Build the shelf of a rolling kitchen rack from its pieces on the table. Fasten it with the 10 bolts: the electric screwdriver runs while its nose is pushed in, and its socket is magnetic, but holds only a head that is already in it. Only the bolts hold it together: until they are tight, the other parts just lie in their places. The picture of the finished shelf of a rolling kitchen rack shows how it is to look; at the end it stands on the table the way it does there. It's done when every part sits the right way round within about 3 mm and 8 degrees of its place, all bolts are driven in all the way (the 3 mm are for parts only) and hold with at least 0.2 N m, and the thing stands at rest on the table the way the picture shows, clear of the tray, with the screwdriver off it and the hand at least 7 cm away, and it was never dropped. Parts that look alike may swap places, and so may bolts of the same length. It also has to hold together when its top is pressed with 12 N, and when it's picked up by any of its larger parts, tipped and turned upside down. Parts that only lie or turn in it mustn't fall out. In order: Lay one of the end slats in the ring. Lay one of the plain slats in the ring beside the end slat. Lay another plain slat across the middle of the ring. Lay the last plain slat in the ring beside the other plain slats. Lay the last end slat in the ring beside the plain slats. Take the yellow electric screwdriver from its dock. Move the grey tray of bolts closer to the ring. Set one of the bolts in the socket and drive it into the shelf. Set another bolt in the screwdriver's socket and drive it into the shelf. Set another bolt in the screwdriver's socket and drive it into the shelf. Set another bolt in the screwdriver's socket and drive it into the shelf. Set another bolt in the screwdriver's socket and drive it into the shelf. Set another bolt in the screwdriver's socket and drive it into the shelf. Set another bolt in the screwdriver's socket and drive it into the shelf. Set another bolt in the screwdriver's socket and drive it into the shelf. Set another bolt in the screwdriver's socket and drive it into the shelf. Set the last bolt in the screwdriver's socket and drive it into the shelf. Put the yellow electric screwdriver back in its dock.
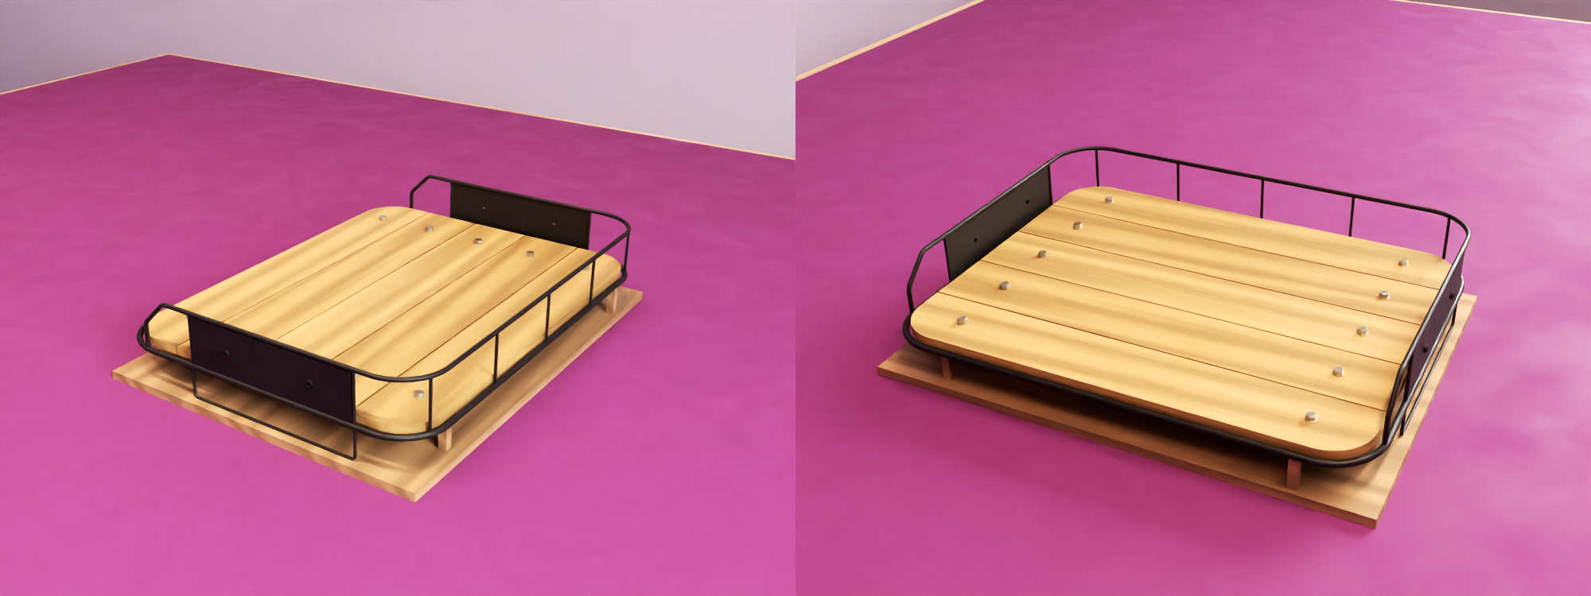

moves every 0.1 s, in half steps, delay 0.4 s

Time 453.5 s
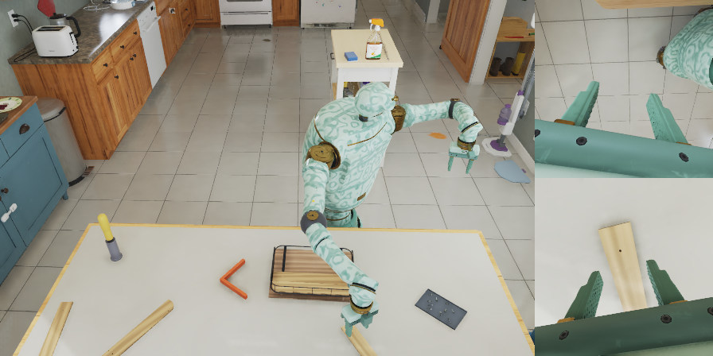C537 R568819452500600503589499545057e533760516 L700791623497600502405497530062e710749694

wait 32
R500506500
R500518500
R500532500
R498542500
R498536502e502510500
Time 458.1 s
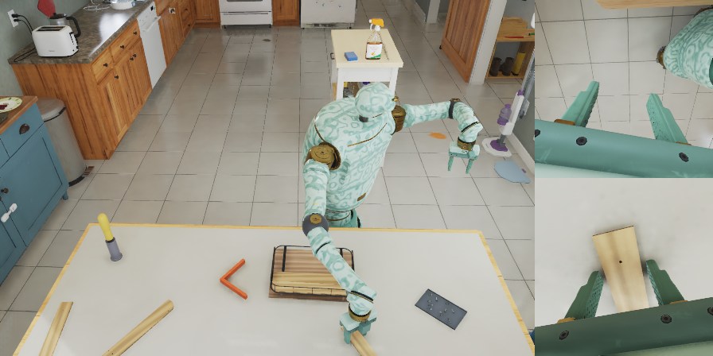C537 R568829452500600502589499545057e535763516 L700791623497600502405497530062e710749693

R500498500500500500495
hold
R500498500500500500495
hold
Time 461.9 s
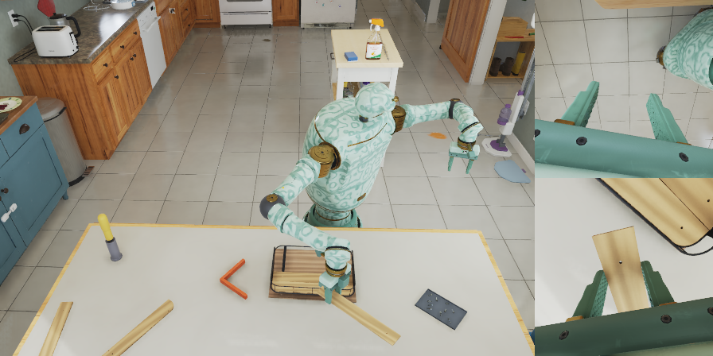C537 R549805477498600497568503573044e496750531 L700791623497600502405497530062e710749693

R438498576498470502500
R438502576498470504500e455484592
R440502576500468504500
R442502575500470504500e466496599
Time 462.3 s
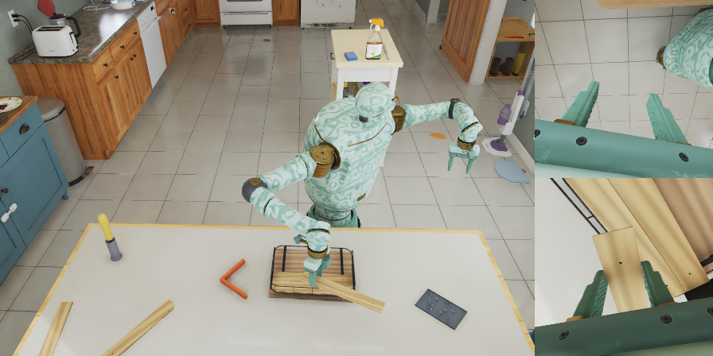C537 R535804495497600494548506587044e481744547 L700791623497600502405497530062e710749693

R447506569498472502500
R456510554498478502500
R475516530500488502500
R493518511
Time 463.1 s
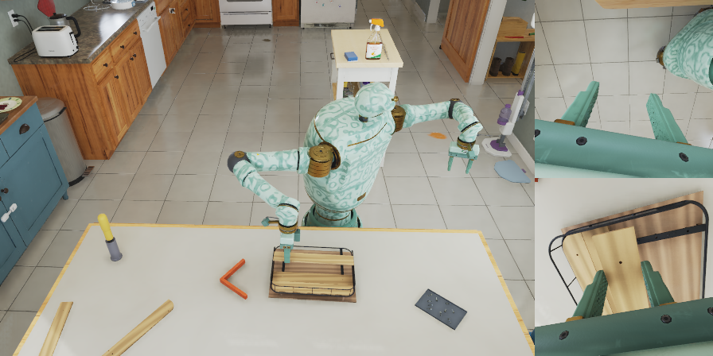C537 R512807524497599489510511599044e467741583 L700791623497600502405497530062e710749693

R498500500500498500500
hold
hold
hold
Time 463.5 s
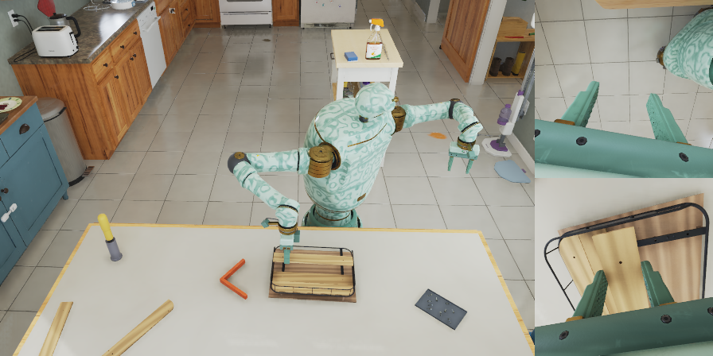C537 R512808524497599490510511599044e467742584 L700791623497600502405497530062e710749693

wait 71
R502504502498500500500
R504512504496500500500
R502522504496500500500
R500530500
R500534498
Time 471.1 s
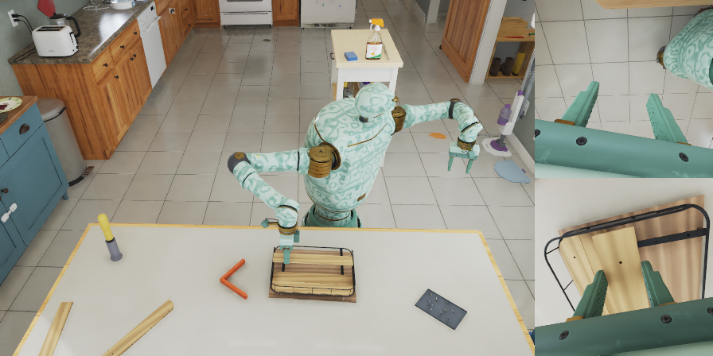C537 R512808524497599490509511599044e467742584 L700791623497600502405497530062e710749693

R498536500e498518496
R498530502
R500520500
R500512500
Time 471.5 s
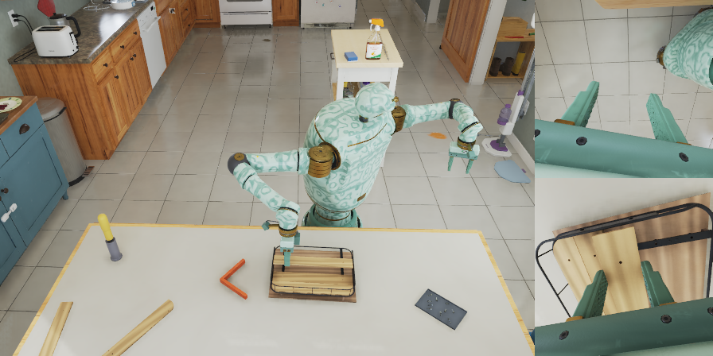C537 R512813524496599488509513599044e467744584 L700791623497600502405497530062e710749693

R500508500
R500504500
hold
hold
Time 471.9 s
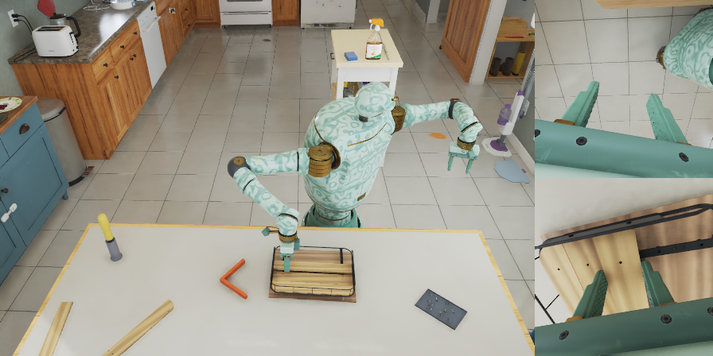C537 R512820524496599487509513599044e466747583 L700791623497600502405497530062e710749694

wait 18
R500500500500500500514
R500500500500500500509
hold
R500498502
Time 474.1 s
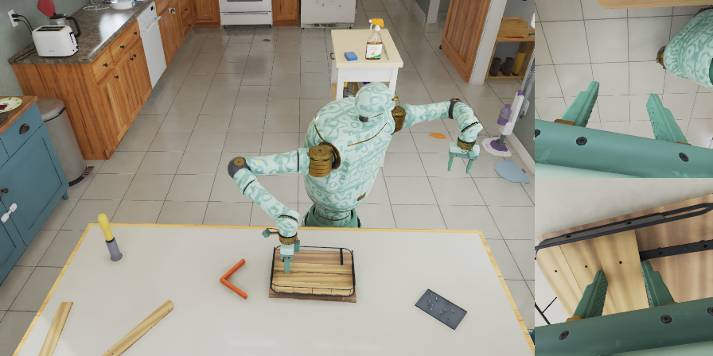C537 R512821524496599487509513599044e467747582 L700791623497600502405497530062e710749693

hold
hold
hold
hold
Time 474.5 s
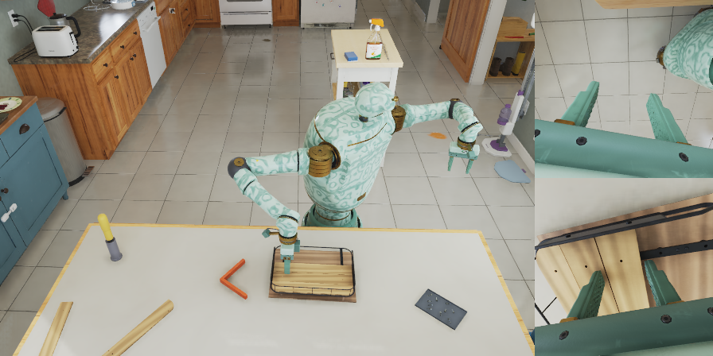C537 R512821524496599487509513599053e467747582 L700791623497600502405497530062e710749693

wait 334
R500490500
R500476500
R505456494500504500500e500490500
R512438485500508500500
R524436464502516498500
R538442443504524496500
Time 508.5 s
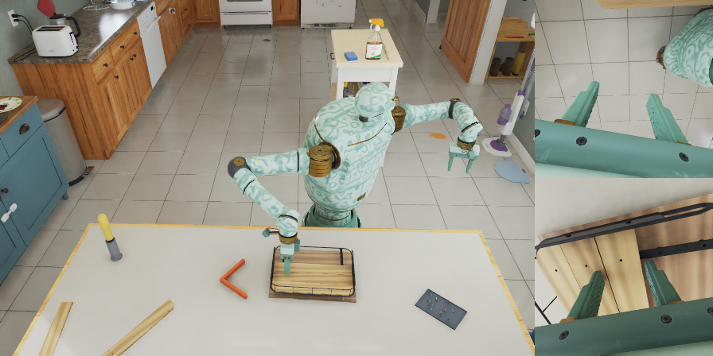C537 R512820524496599487509513599053e467746582 L700791623497600502405497530062e710749693

R545460430505532494500e525494412
R546476422503536494504
R548480418502536496500
R555478415504536496500
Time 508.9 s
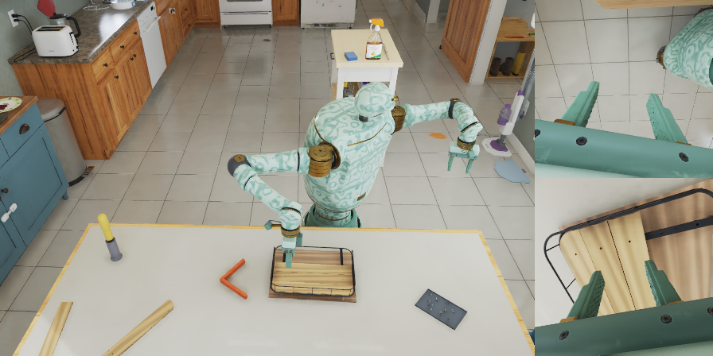C537 R514810521496599488513513598053e467742578 L700791623497600502405497530062e710749693

R557480415502538496500
R555482417502538496500
R554482419502536496500
R554484419502536498503
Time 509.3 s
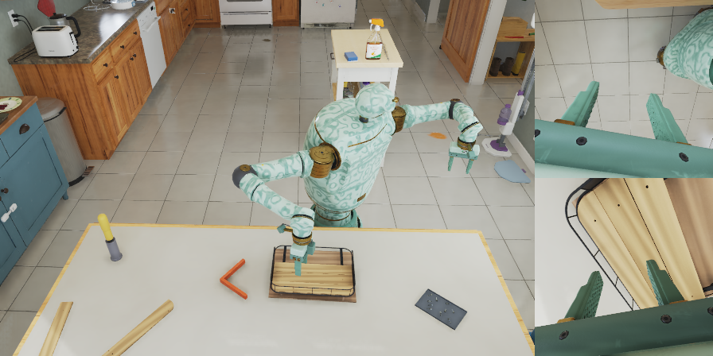C537 R526801503497600492541508591057e474741558 L700791623497600502405497530062e710750693

R554482419502538498500e577524429
R554478421502538498500
R550478421500538498496
R548484418500538500497
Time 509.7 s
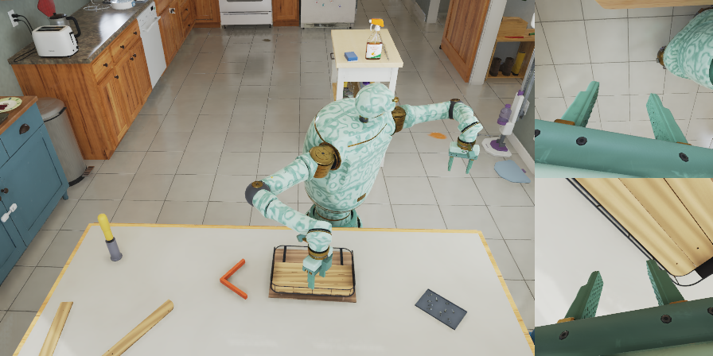C537 R539797484499600497565503576057e487746539 L700791623497600502405497530062e710750693

R546486424500534500500
R543488436500530500500
R531490453500524500500
R521494472500514502500
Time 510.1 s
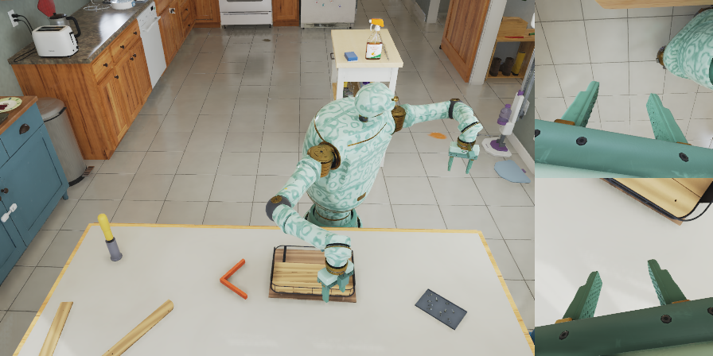C537 R551793465500600500584500554060e507751524 L700791623497600502405497530062e710749693

R510496485498506502500
hold
hold
hold
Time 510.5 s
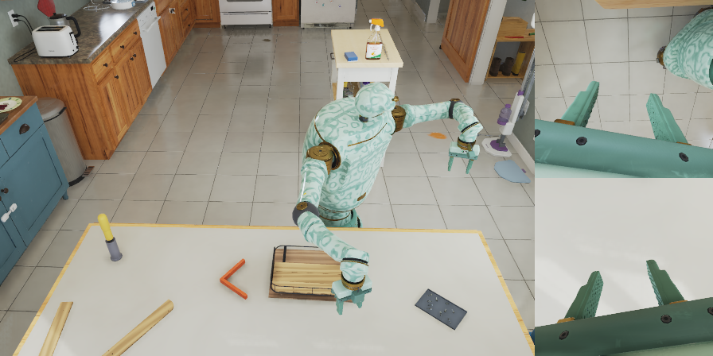C537 R560791451501600503594498533057e529750516 L700791623497600502405497530062e710749693

hold
hold
hold
hold
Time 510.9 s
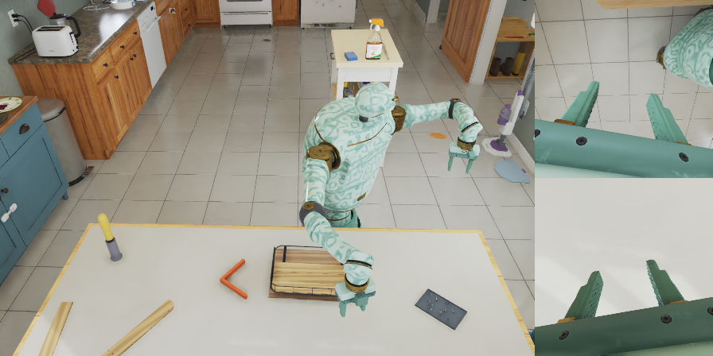C537 R562790449501600503595499531057e532749515 L700791623497600502405497530062e710749693

hold
B498498499
B493492498
B487486497
B481480495
B476475493
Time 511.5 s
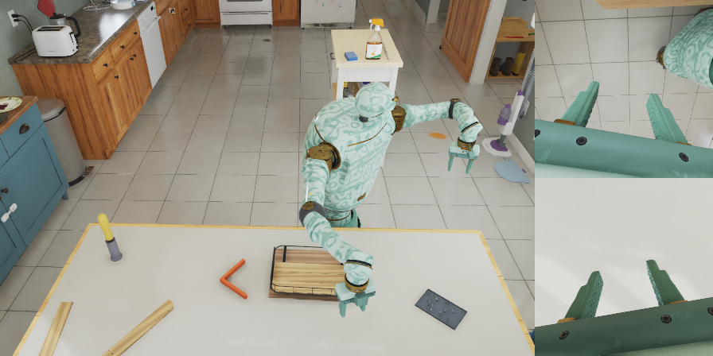C537 R562790449500600502595499531057e532749515 L700791623497600502405497530062e710749693

B472471492
B469467491
B466464491
B464463491
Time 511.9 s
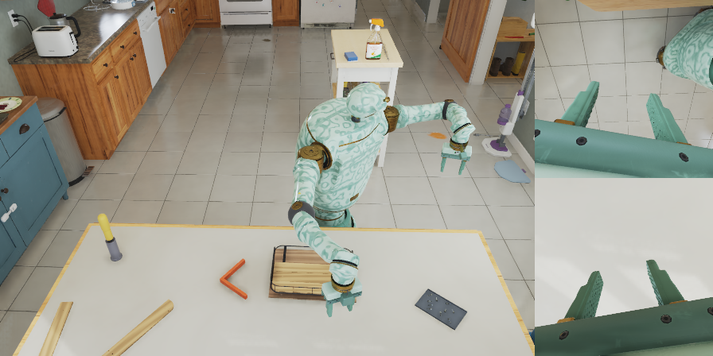C537 R549790449500600502596499530057e523749516 L690791621497600502405497532062e702749692

B465463490
B465463490
B467465491
B470468492
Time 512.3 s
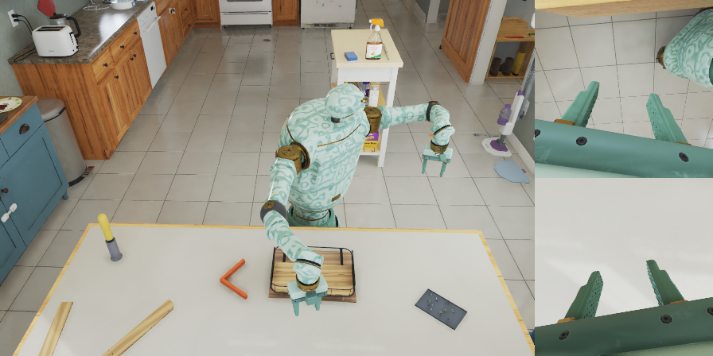C537 R523790451500600502596499527057e499749518 L668791618497600502406497534062e683749689

B474473493
B478478494
B484483495
B490488497
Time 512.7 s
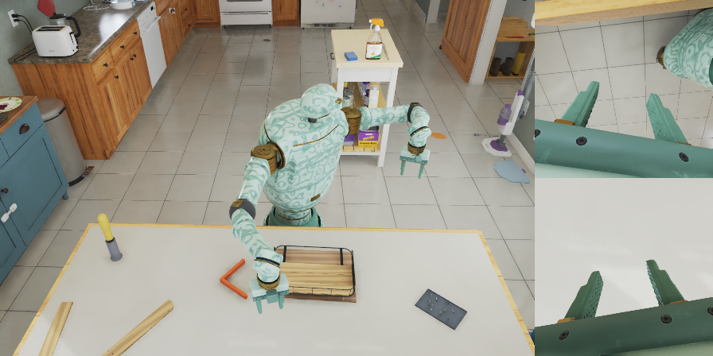C537 R495790453501600502597499524057e473749521 L645791616497600502407497537062e662749687

B495494499
B496496499
B493492498
B489486497
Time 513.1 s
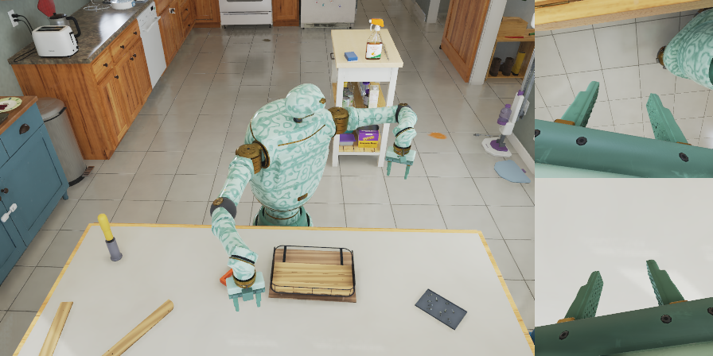C537 R480790455501600502597499523057e457749523 L633791616497600502408497538062e649749685

B484479495
B480474494
B476469493
B473465492
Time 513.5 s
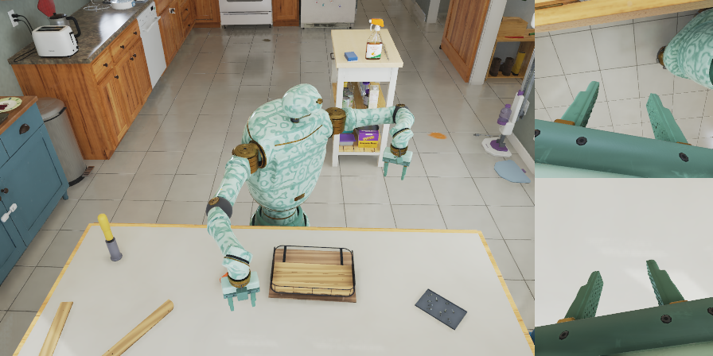C537 R474790455500600502598499522057e452749523 L628791615497600502408496539062e645749685

B471462492
B469461491
B468460491
B469460491
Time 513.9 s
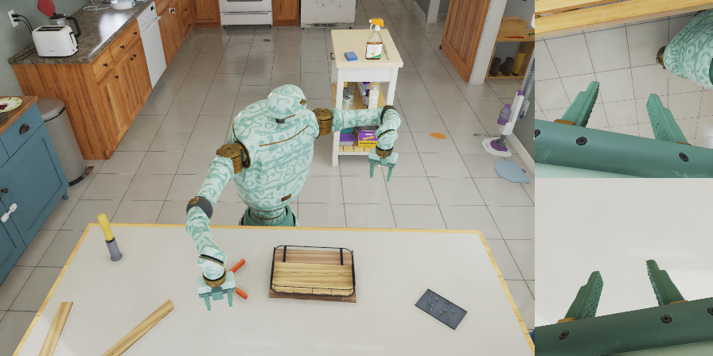C537 R457790456500600502598499520057e435749525 L614791613497600502409497541062e631749683

B470462491
B472465492
B476468493
B479473494
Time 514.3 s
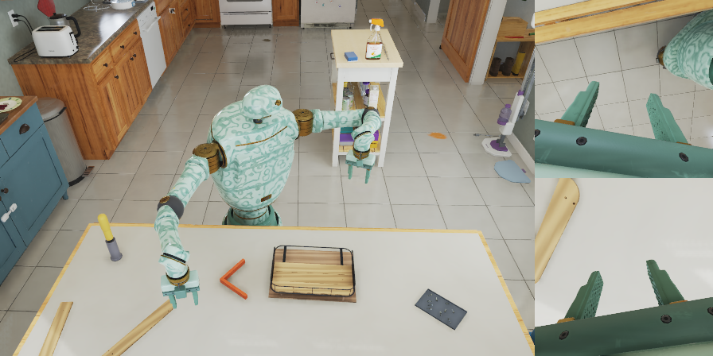C537 R430790458501600502598499518057e409749527 L590791611497600502410497543062e609749680

B483478495
B488484496
B492490498
hold
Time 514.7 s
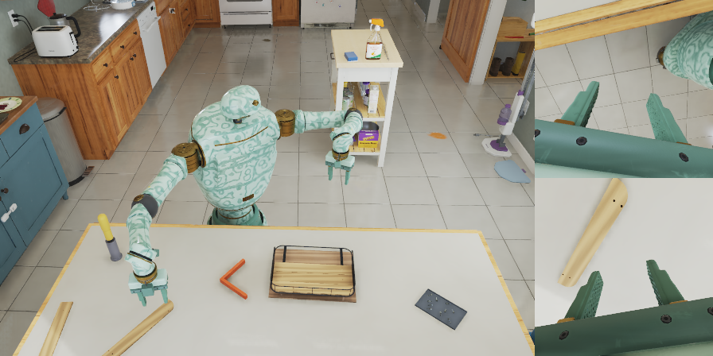C537 R402790460501600502599499515057e386749530 L567791609498600502411497545062e590749678

B497495499
B493489497
B489483496
B485476494
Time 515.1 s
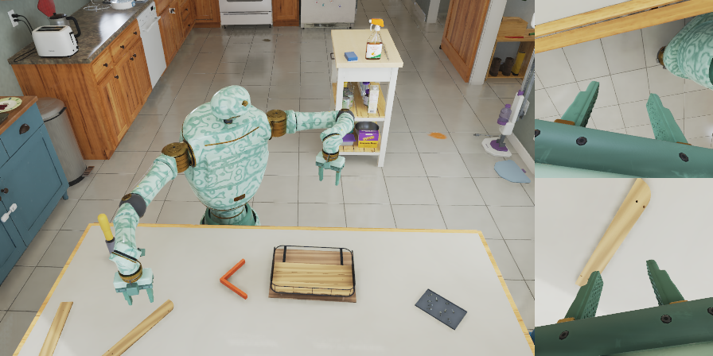C537 R393790461501600502599499514057e375749532 L559791609498600502411497546062e581749677

B481470493
B478466493
B475463492
B473460491
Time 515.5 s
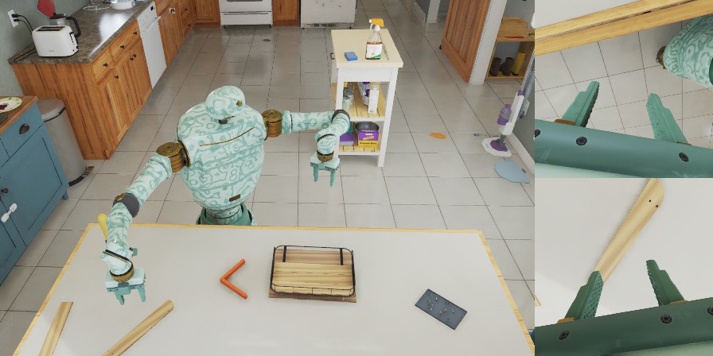C537 R384790462501600502599499513057e369749532 L551791607497600502412497547062e575749676

B473458491
B473458491
B473459490
B474461491
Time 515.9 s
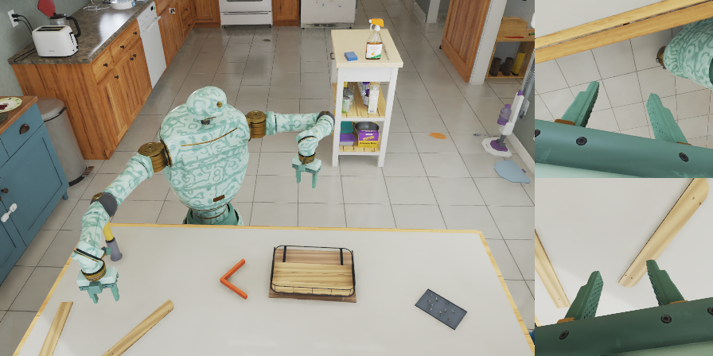C537 R360790464501600502599499511057e348749534 L531791605497600502413497549062e558749673

B476464492
B479468493
B483473494
B487479495
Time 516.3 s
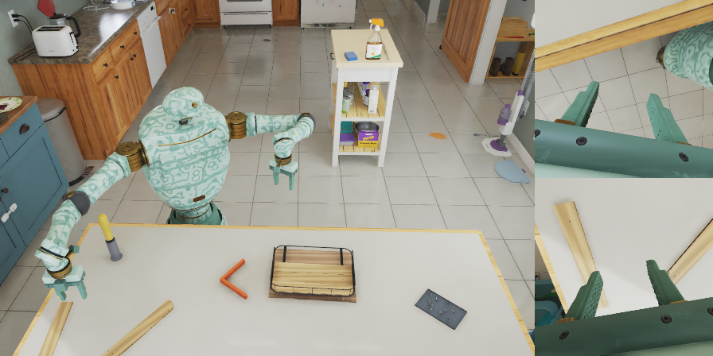C537 R332790466501600502600499508057e322749537 L508791603498600502415497552062e536749670

B491486497
B495493499
hold
hold
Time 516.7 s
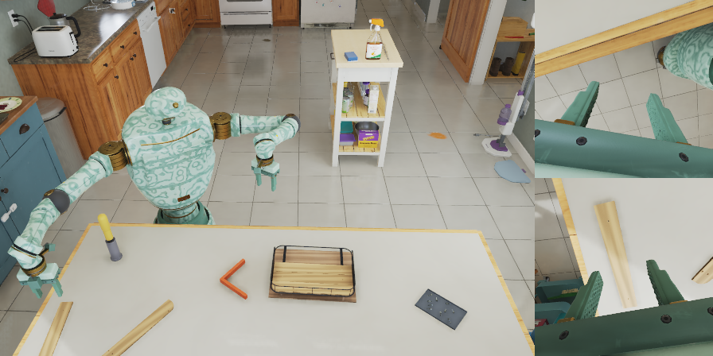C537 R313790469501600502600499506057e303749540 L490791602498600502416497554062e519749668

hold
hold
hold
hold
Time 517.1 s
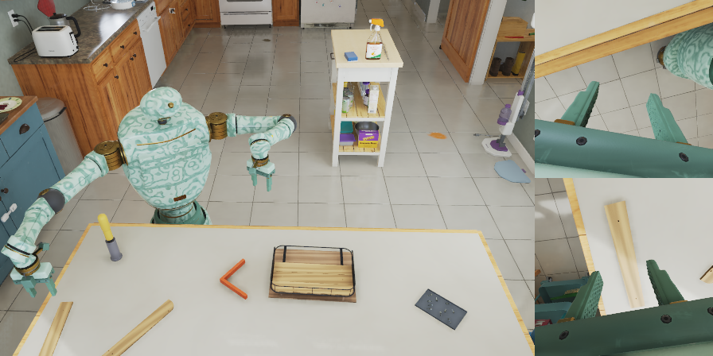C537 R309790470501600502600499505057e297749541 L487791602498600502416497554062e515749668

hold
hold
hold
hold
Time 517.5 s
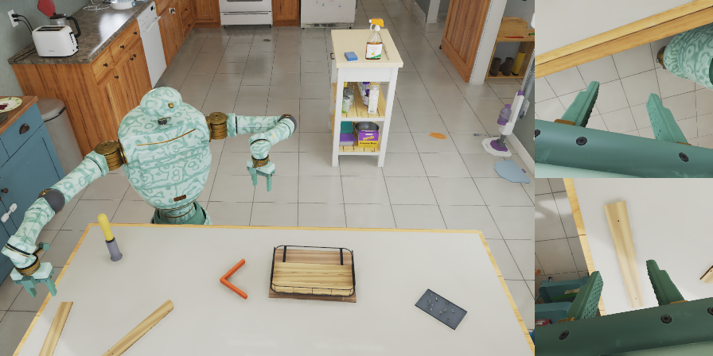C537 R309790470501600502600499505057e297749541 L487791602498600502416497554062e515749668

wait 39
R500506502
R498518502
R498540502
R502562504
R502578504
R502584504
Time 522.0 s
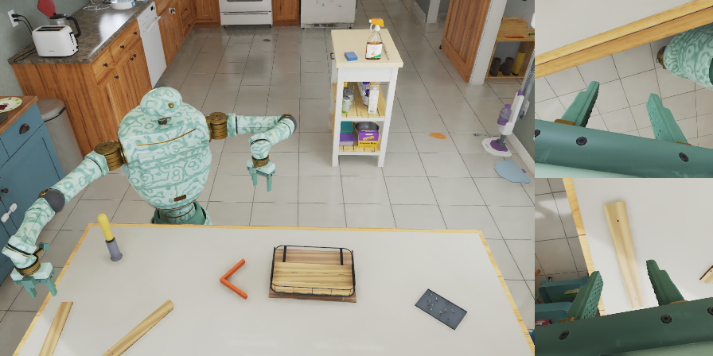C537 R309791470501600502600499505057e297749541 L487791602498600502416497554062e515749668

R502586502500502500500
R498582498
R496572498
R498556498
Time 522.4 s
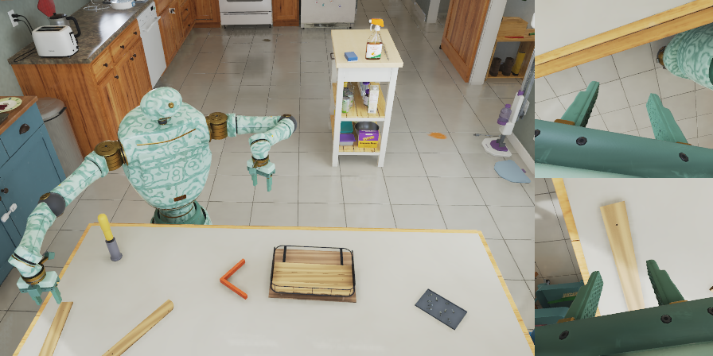C537 R309804470501600502600499505057e296755542 L487791602498600502416497554062e515749668

R498540500
R498524500
R498512500
hold
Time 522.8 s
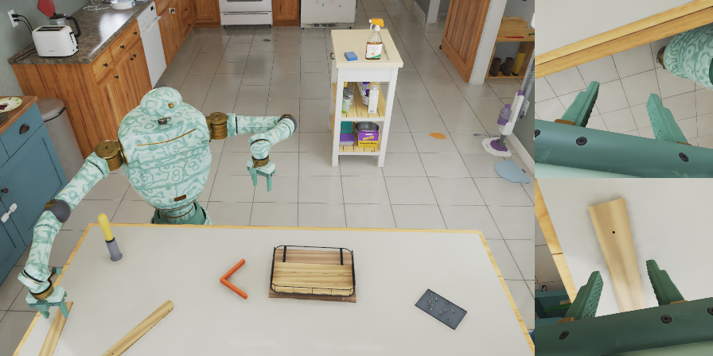C537 R309822470501600503600499504057e298763542 L487791602498600502416497554062e515749668

hold
R500498500498500500495
hold
R500498502500500500495
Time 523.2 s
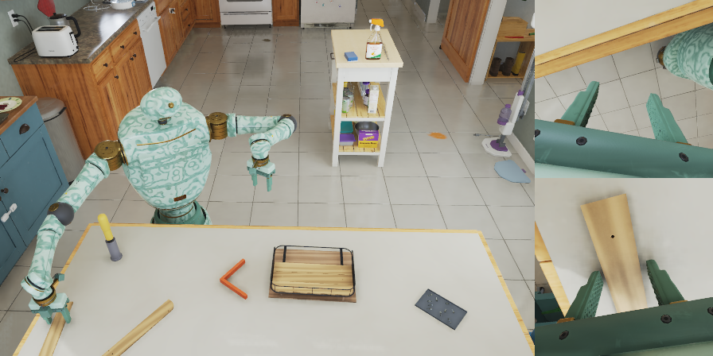C537 R309829470501600503600499504057e301765542 L487791602498600502416497554062e515749668

hold
R498498500500500500495
hold
R500500502500500500495
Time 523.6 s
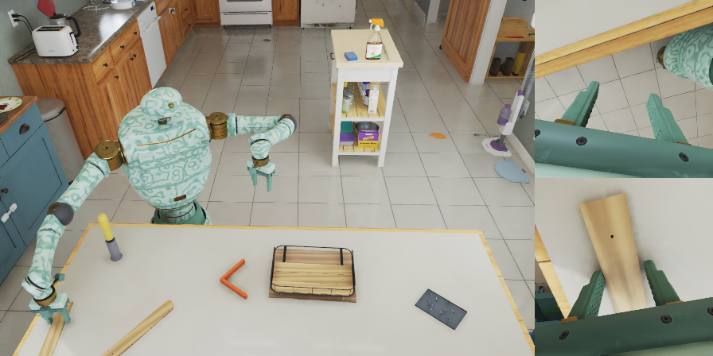C537 R309829470501600502600499505052e300766542 L487791602498600502416497554062e515749668

hold
hold
R500498500
hold
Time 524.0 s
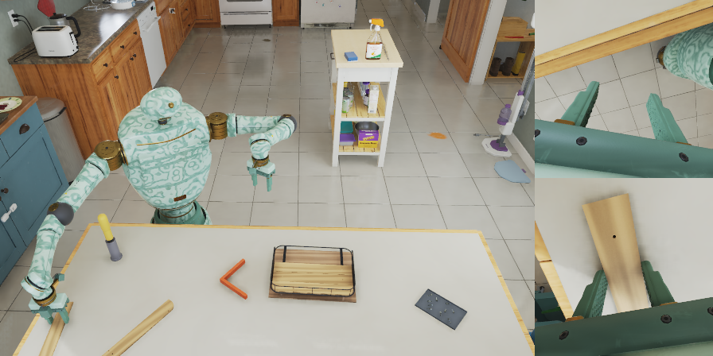C537 R309829470501600502600499505045e300765542 L487791602498600502416497554062e515749668

hold
hold
hold
hold
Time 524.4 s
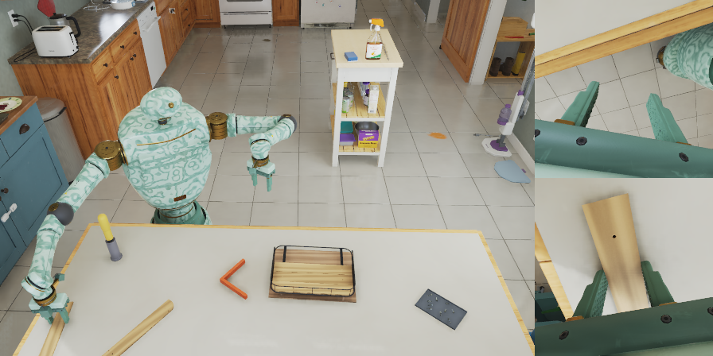C537 R309829470501600502600499505044e300765542 L487791602498600502416497554062e515749668

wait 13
R500494502
R500482502
R500462502
R498436500
R498418498
R498406498
R498402500
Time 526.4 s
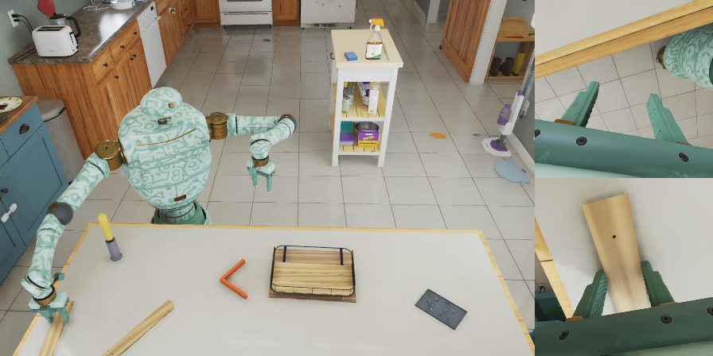C537 R309827470501600502600499505044e299765542 L487791602498600502416497554062e515749668

R498402504
R507404509500498500500e496456498
R527410513500492500500
R550428519500486500500
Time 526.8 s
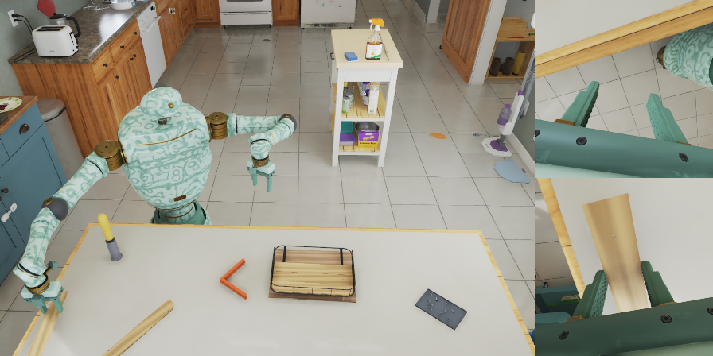C537 R308810469501600502600499505044e297758542 L487791602498600502416497554062e515749668

R574458523500480502500
R588482529500476502500
R595494534500474500500
R597498536500474500500
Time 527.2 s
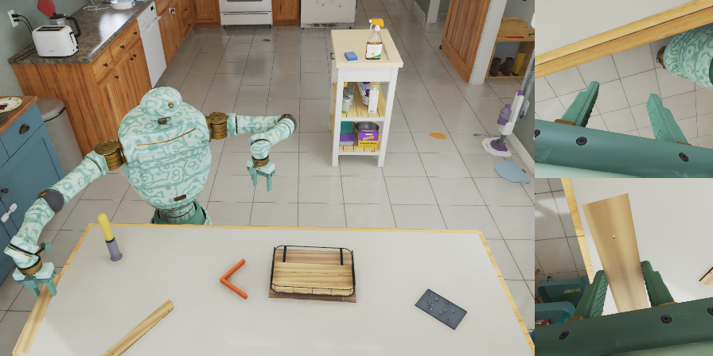C537 R310792470501600501600499506044e296749542 L487791602498600502416497554062e515749668

R595498536498474500500
R597498534498474500500
R599500536500474500500
R603500536500474500500
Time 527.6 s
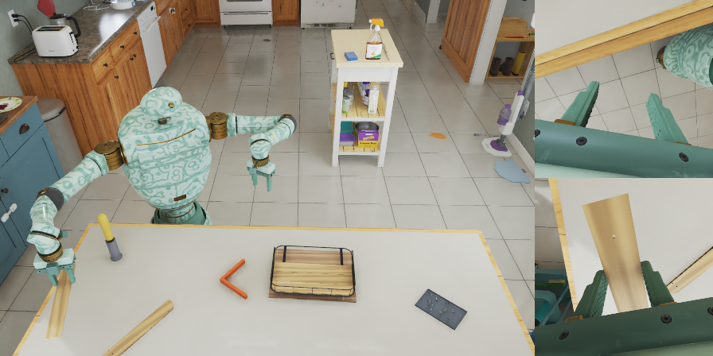C537 R329783477499600500597501524044e297748541 L487791602498600502416497554062e515749668

R599498536500476500500
R595498536500476500500
R595498536498474502500
R595498534498474502500
